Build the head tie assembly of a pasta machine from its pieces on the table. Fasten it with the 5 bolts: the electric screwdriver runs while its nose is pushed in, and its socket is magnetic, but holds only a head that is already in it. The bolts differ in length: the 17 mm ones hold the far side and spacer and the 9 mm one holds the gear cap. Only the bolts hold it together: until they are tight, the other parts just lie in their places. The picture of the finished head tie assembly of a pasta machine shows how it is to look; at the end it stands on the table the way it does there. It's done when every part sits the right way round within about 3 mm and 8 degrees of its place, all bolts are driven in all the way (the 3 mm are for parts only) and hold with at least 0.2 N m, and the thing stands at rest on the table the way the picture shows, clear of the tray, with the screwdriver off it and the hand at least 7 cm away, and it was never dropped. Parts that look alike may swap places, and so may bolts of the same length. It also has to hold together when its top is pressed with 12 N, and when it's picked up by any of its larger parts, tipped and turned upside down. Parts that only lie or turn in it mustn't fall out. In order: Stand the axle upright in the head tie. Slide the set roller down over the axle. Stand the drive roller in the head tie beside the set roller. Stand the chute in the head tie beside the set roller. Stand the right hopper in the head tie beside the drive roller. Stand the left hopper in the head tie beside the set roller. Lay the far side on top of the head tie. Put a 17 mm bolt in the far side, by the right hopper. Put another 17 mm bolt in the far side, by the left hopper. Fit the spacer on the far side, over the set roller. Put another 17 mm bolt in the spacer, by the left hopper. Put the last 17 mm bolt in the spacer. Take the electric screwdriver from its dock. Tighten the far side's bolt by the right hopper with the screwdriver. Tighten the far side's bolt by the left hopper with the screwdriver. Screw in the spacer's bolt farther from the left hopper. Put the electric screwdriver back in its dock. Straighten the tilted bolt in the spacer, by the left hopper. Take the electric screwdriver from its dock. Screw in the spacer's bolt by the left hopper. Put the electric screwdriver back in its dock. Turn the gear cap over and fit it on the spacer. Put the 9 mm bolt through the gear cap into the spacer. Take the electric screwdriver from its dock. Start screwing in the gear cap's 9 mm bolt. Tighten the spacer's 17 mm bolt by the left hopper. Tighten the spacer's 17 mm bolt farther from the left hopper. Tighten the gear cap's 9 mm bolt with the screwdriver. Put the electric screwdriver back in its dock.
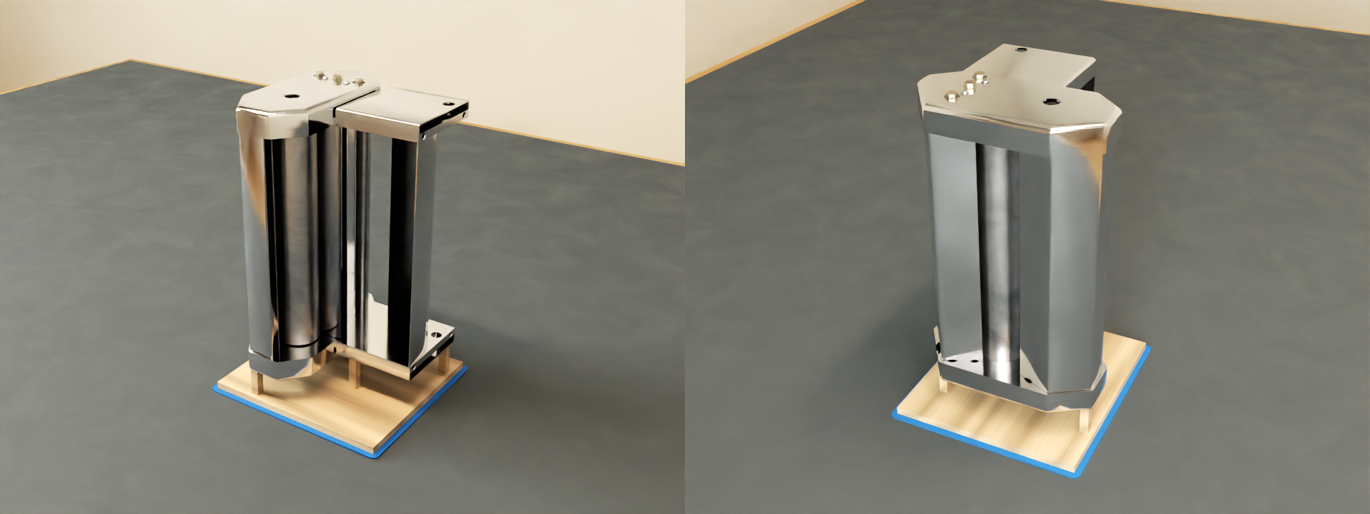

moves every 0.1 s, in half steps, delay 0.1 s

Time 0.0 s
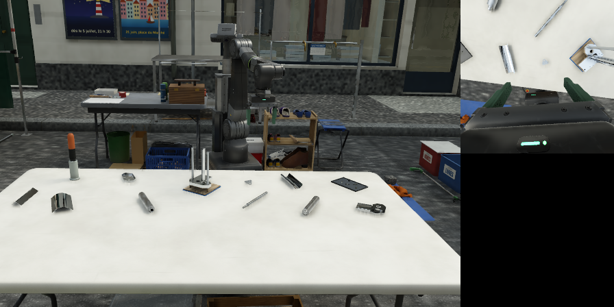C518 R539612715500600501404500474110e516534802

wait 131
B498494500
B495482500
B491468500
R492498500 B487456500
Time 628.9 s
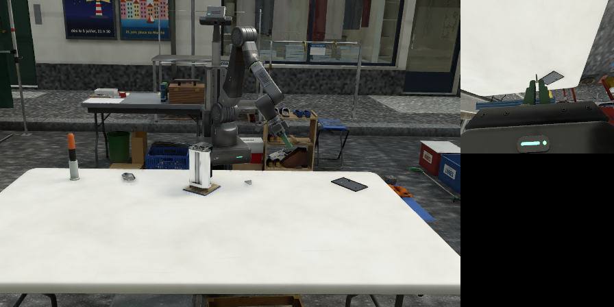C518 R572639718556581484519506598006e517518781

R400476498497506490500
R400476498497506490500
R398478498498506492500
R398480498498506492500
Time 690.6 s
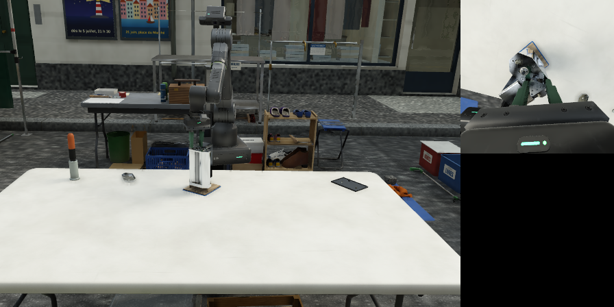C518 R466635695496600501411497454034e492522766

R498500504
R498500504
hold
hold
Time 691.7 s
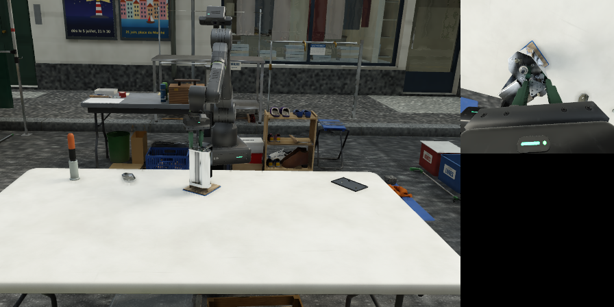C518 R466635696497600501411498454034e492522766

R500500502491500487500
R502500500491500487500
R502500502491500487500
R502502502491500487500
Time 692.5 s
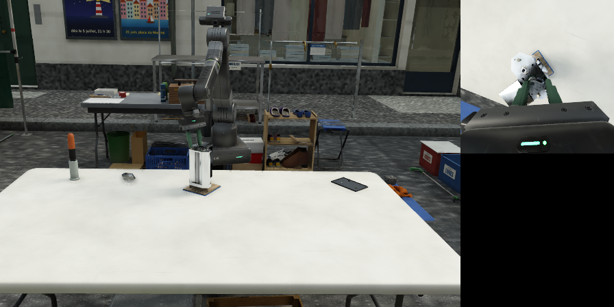C518 R466634695516598489412509453034e487520769

hold
R504498502
hold
hold
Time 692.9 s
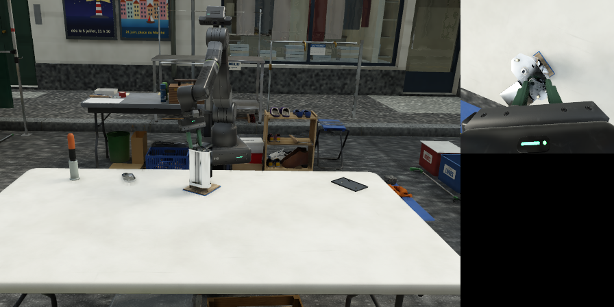C518 R466635695517598489412510453034e487521769

hold
hold
hold
hold
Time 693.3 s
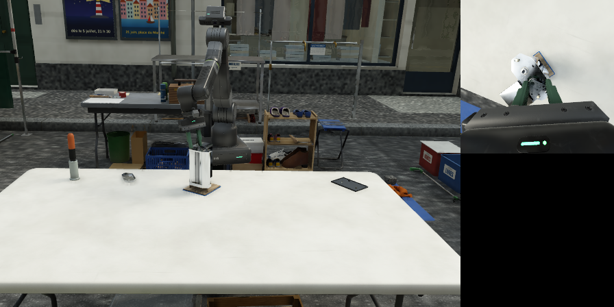C518 R466635695517598489412510453034e487521769

hold
hold
hold
hold
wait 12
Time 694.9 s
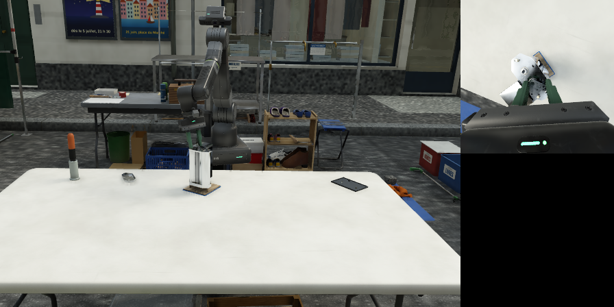C518 R466635695517598489412510453034e487521769

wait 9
R504500504
hold
R506500504
hold
R506500506
hold
R504502506
hold
hold
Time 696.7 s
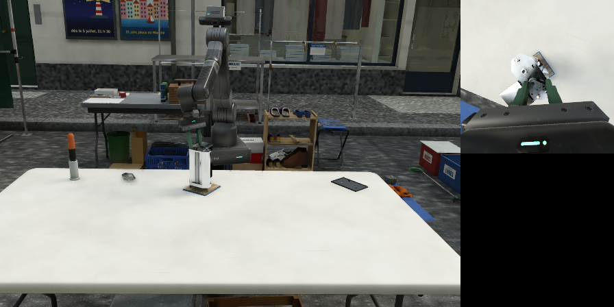C518 R466635695517598488412509453034e487520769

R504500504
hold
R506502502
hold
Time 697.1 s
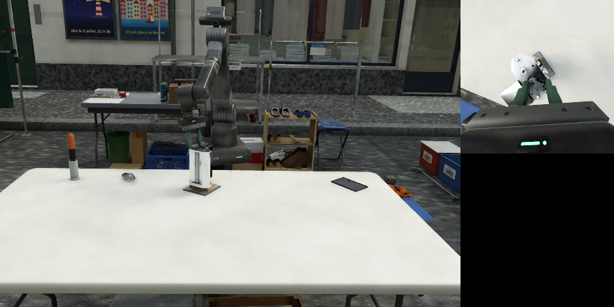C518 R466635695517598489412510453034e487521769

R506500504
hold
hold
hold
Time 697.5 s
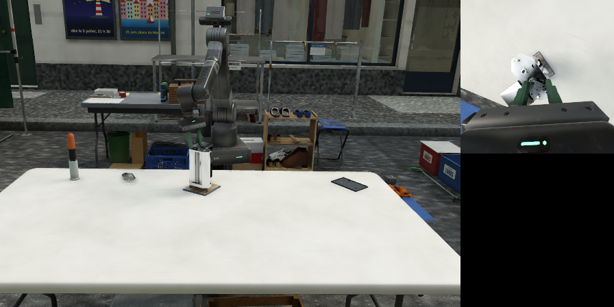C518 R466635695517598489412510453034e487521769

hold
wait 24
R504496506
R506494506502500502500
R508496505509500511500
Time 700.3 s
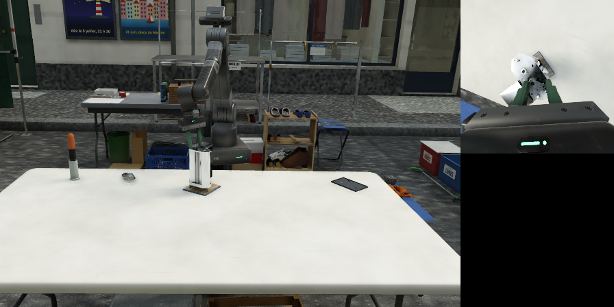C518 R466634695516598489412509453034e488520770

R510498503515500521500
R512496503520500525500
R508496501515502523500
R500496500507502516500
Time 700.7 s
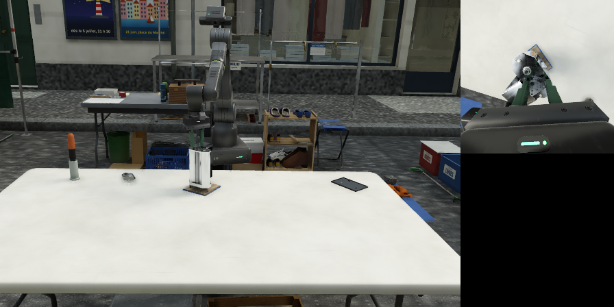C518 R468634695499600501411500454034e492521767

R500498500502500506500
hold
hold
R500498502
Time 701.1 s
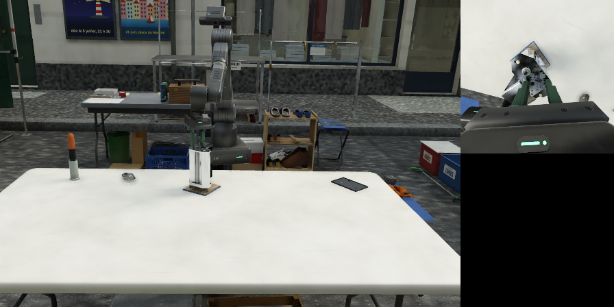C518 R467634695497600502411498454034e492522766

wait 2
R496500502
R494502500498500500500
R496502500
hold
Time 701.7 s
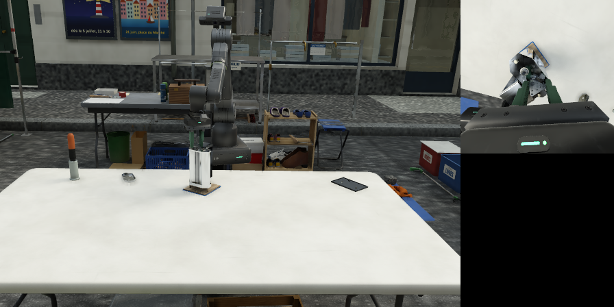C518 R467634695497600501411498454034e492522766

R500500502
hold
R500498502
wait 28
R502500504
R502502506
hold
R500502504
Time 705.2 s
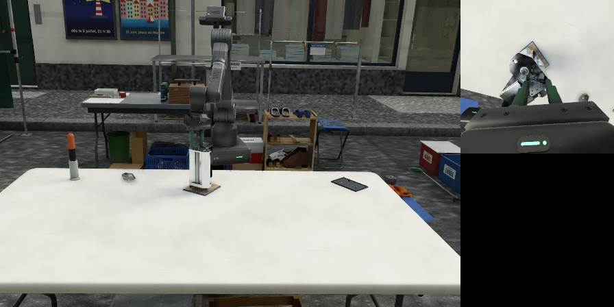C518 R467635695497600501411497454034e492522766

R498500502
hold
R498500504
hold
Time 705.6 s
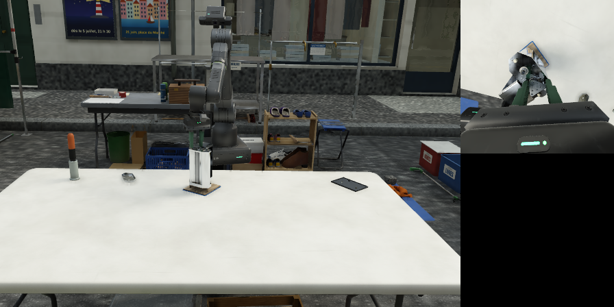C518 R466635695497600501411498454034e492522766

hold
hold
R498500502
hold
R500500502
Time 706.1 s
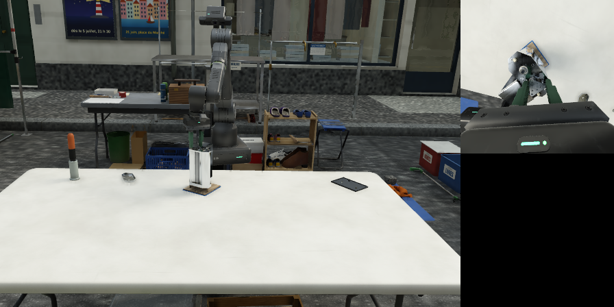C518 R466635696497600501411498454034e492522766

hold
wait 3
R500502502498500496500
R500502502493500490500
R500502502491500487500
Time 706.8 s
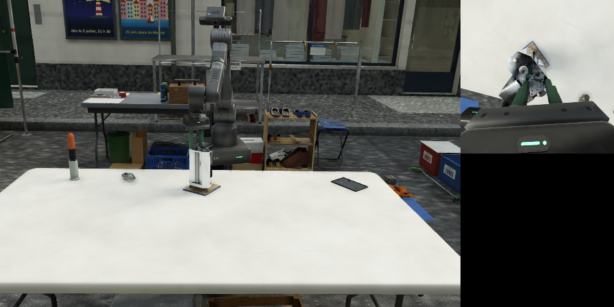C518 R466635696499600500411499454034e492521766

R500500502491500485500
R502500502491500487500
R502502502491500487500
R502502502491500487500
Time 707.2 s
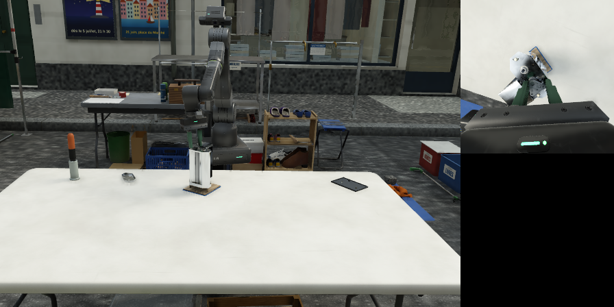C518 R466635696510599493411506454034e489521769

R502502500493500486500
R504502500495500490500
R506502498
hold
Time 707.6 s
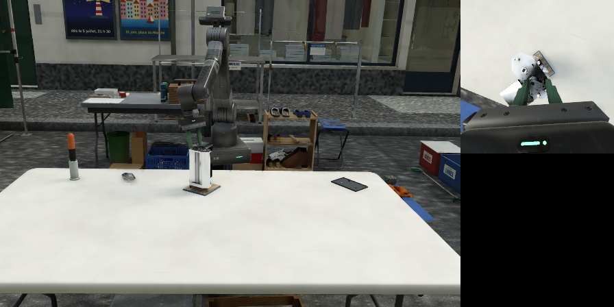C518 R466634695516598489412510454034e487520769

R504502500
hold
hold
hold
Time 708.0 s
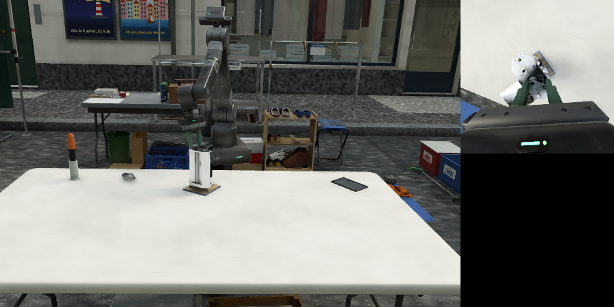C518 R466634695516598489412510454034e487520769

hold
hold
hold
hold
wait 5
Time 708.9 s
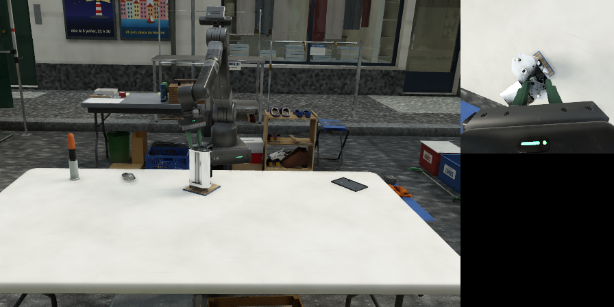C518 R466634695516598489412510454034e487520769

hold
hold
hold
hold
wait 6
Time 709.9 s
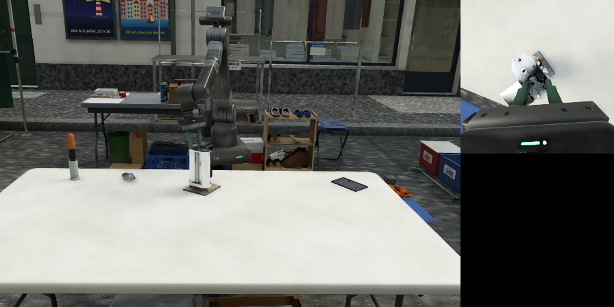C518 R466634695516598489412510454034e487520769

hold
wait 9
R506500500
hold
hold
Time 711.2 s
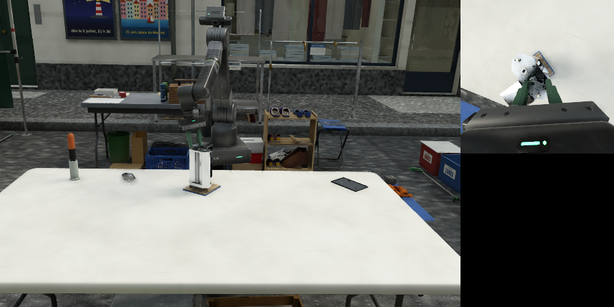C518 R466634695516598489412509454034e487520769

R506502502
hold
R504502504
hold
R502500502
hold
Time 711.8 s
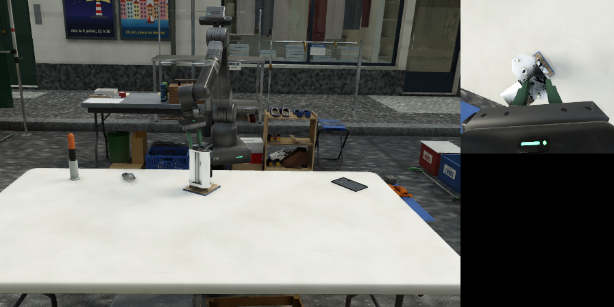C518 R466634695516598489412509454034e487520770

R502502500
R504502500
hold
R506500502
R504500502
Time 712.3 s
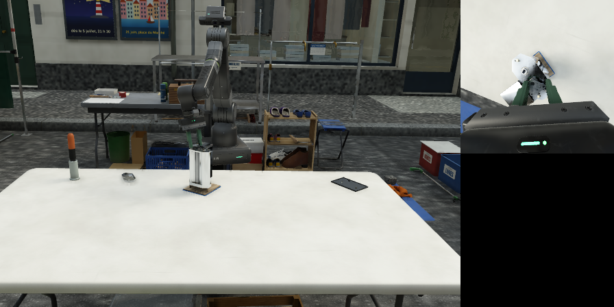C518 R466634695516598489412510454034e487520769

hold
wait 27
R504500502
R504496502
R506496502504500504500
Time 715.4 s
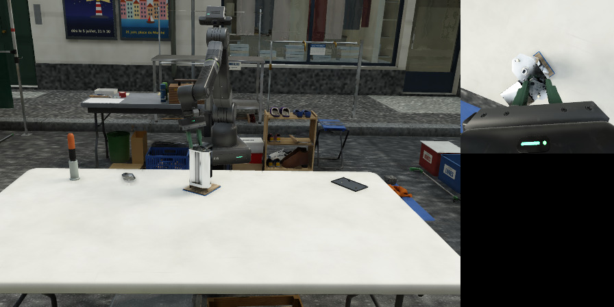C518 R466634695516598489412510454034e488520769

R506498502511500515500
R504500502516500525500
R504500500516500527500
R504498500511500521500
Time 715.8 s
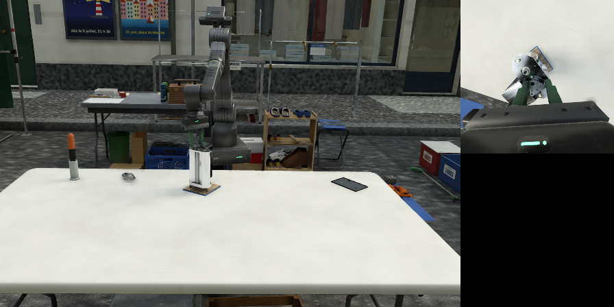C518 R467634695502600499411501454034e491521767

R502498500507500512500
hold
hold
hold
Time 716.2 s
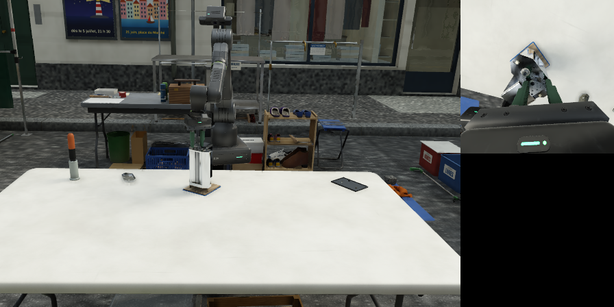C518 R467634695497600502411498454034e492522766

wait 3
R498500504
R496502504
R496502504498500502500
R500502502
R502498502500500500500
